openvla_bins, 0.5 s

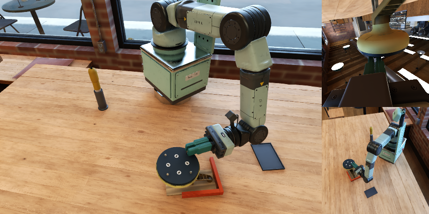R 90 129 637, -94 23 -24, 33 67 -67, 6. Camera 667, -4 -74 -67

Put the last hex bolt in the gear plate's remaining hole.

128 130 129 128 128 128 17
